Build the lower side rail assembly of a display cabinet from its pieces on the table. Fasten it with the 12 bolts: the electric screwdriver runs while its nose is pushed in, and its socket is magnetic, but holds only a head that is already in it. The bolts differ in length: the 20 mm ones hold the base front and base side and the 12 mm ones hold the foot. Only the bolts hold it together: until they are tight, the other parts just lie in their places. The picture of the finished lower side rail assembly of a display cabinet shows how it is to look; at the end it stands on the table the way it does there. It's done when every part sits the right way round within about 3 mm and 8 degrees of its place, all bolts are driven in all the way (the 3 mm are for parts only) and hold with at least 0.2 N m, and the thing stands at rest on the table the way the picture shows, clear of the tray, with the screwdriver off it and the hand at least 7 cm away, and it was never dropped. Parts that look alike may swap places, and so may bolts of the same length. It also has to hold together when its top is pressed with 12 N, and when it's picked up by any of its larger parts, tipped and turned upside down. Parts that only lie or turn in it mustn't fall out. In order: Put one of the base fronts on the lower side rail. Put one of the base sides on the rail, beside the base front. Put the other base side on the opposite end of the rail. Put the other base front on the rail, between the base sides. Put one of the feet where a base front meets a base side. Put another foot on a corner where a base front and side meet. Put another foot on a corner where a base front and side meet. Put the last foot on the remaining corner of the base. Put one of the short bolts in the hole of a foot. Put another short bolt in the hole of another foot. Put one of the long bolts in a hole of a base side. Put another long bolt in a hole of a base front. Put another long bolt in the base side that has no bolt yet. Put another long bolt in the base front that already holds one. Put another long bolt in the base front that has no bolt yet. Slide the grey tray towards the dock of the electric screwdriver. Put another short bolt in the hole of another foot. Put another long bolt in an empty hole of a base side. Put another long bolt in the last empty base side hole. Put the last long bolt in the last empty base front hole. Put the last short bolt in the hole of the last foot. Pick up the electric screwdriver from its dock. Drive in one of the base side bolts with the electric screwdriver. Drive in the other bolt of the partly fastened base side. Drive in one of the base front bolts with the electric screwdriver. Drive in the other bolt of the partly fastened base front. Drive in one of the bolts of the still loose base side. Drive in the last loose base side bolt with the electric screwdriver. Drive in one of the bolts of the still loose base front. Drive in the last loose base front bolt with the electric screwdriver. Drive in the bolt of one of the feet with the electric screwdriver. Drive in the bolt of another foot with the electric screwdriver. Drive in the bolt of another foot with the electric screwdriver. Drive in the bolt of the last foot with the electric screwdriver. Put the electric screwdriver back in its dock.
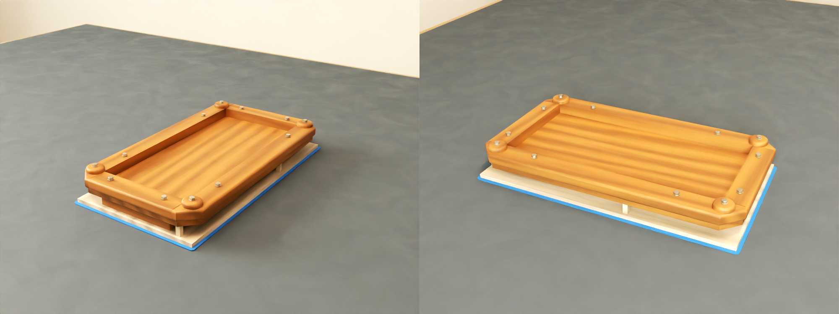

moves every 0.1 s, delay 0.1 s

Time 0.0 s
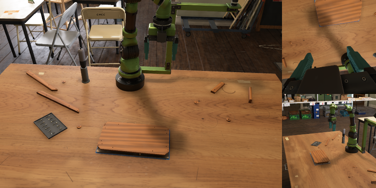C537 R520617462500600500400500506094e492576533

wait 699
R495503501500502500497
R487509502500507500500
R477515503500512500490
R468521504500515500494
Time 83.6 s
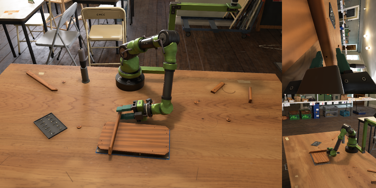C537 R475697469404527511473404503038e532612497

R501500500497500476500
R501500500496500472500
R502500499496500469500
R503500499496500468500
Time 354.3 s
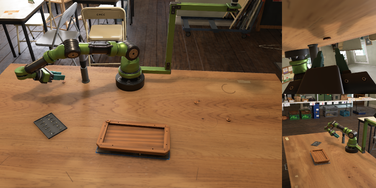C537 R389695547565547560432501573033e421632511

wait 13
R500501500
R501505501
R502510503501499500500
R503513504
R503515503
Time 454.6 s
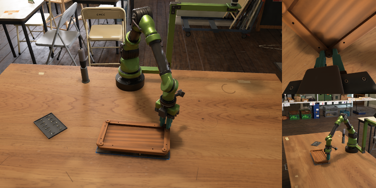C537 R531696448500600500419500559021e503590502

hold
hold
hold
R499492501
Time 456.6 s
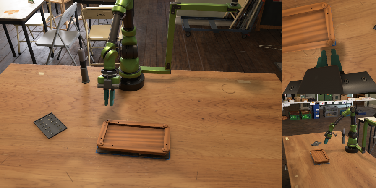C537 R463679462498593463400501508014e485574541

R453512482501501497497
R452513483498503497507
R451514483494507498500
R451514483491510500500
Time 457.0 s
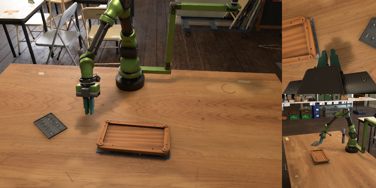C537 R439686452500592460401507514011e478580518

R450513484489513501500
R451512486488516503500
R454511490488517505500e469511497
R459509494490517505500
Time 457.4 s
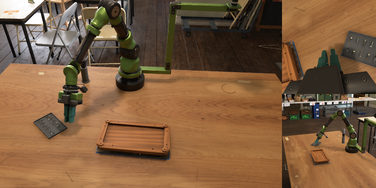C537 R417691446487583446407508535011e465586511

R468505499493516506500
R476503503495515507500e503504490
R480503506496515507500
R480504505496515507500e523511470
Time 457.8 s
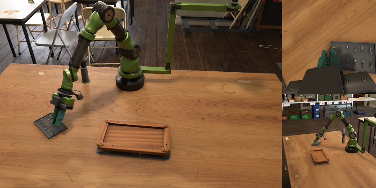C537 R405694447466576444417504556011e464589507

R479506505497514507500
R482507502497511506500
R489509499498506504500
R495509497
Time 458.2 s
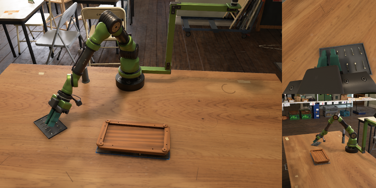C537 R398697448452571448427500568011e470594497

R498507498
hold
R500501499
hold
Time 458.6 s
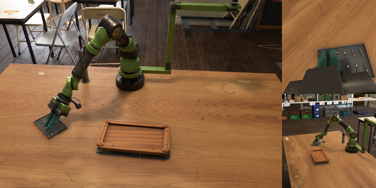C537 R397699447451570448427500568011e470598493

hold
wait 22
R499503499
R499506499
R499507499
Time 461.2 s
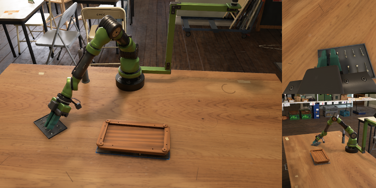C537 R397700447451570448427500568011e470599492

R499506499
R499505499
R500504500
R500502500
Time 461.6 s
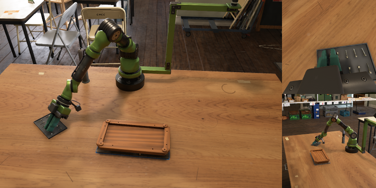C537 R396702446451570448427500568011e470601490

R500501500
R500501500
R500501500500500500489
hold
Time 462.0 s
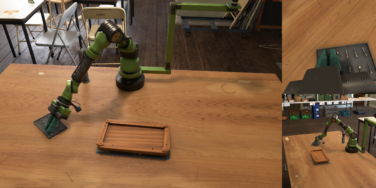C537 R396703446451570448427500568011e470601490

hold
hold
hold
hold
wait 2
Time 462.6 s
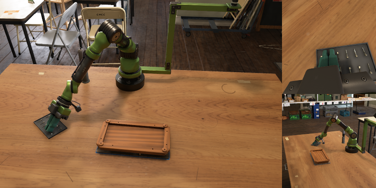C537 R396703446451570448427500568006e470601490

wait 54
R501496500
R502487501501499499500
R509481504502498498500
R526486512506494495500
R537494516508492492500e496472537
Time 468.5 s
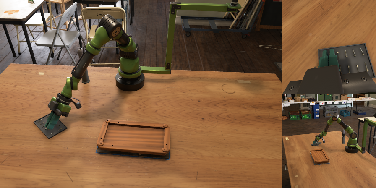C537 R398698447453572448426500567006e470596495

R533497514507493493500
R527498512507493494500
R526500512507494494500
R523498510505494495500
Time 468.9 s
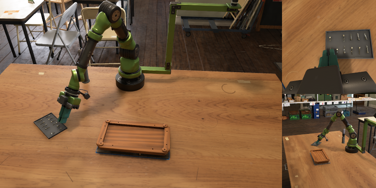C537 R412696454466582453419500558006e468586509

R518498506504495497500e499494514
R514499505505496497500
R515500506505496496500
R515500507505496496500
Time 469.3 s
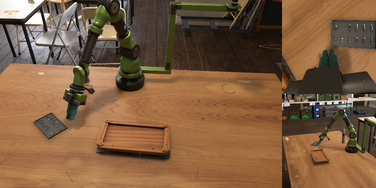C537 R421695457474586457414500552006e468583515

R514500506505496497500
R513499505505496497500
R513498505505496497500
R517498505506494496500
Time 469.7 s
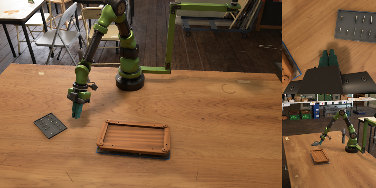C537 R428695460482591463411501546006e476582514

R529497506512489494500
R538495506518485492500
R541494506523483492500
R542493504525481492500
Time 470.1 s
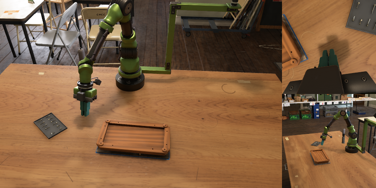C537 R439693463494597477405502532006e483582513

R539492495526480494500
R535492484527480496500
R530492474525482497500e517529459
R525492469522484499500
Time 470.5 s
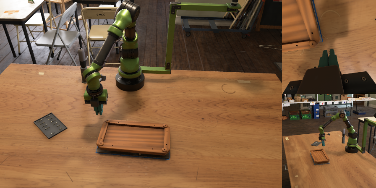C537 R458689460502598521400502501006e493590499

R519498473516487499500
R512506482511491499500
R506510492506495500500
R502511500
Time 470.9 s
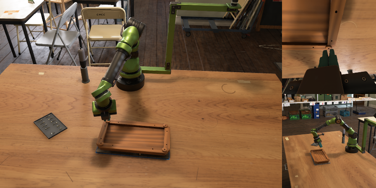C537 R465689450496590543401503484006e495601488

R501509502
R500506501
hold
hold
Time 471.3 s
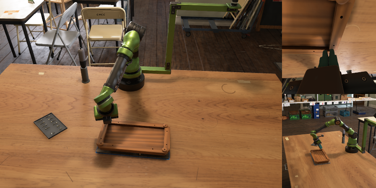C537 R465692451496590543401503484006e496602487

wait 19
R500500501
R500501503
R500501504
R500501504
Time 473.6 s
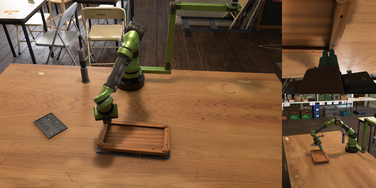C537 R465692452496590543401503484006e496601488

R500501503
R500501503
R500501502
R499502501
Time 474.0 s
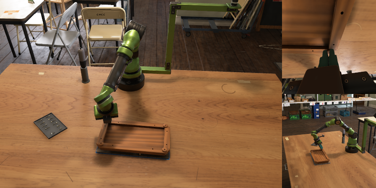C537 R465693453496590543401503484006e496601488

hold
R500501500
R501501500
R501502500
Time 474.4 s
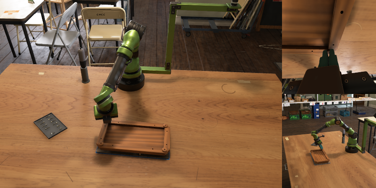C537 R465693453496590543401503484006e496601488

hold
R500501500
R500501500
R500501501
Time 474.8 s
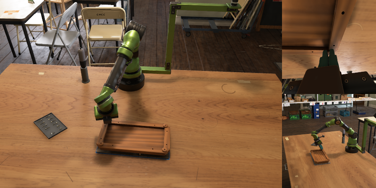C537 R465694453496590543401503484006e496601488

R500501501
R500501501
hold
hold
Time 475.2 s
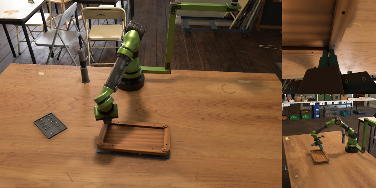C537 R465695454496590543401503484006e496601488

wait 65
R500500500500500500514
R500500500500500500505
hold
hold
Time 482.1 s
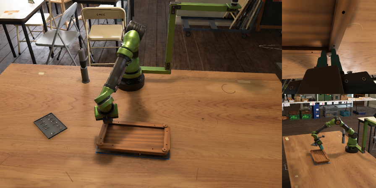C537 R465694454496590543401503484020e496601488

hold
hold
hold
R500494498
